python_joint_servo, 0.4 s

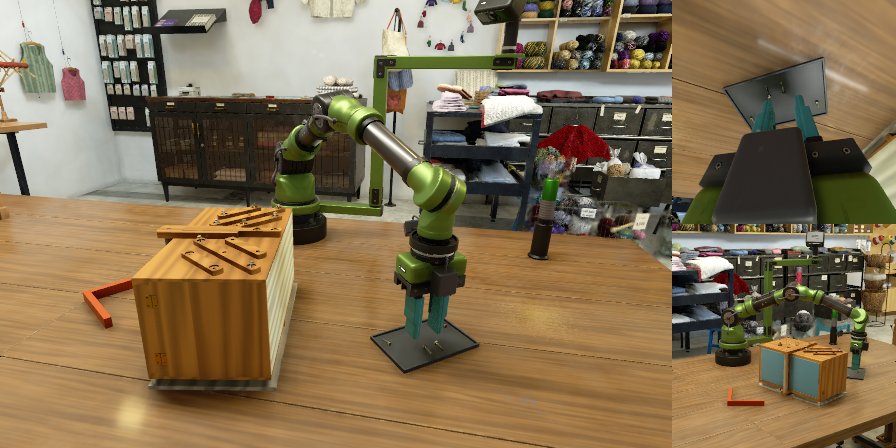R joints -33 60 11 53 -34 83 -14, 450 349 40, -3 -2 -100, 54 -84 0, 31. Camera 1021 324 400, -93 -19 -33, -21 98 1
arm.servo_j([-0.574, 1.040, 0.188, 0.930, -0.585, 1.446, -0.252])
arm.gripper.move(0.031)

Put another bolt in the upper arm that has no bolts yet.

arm.servo_j([-0.570, 1.065, 0.191, 0.939, -0.578, 1.405, -0.249])
arm.gripper.move(0.011)
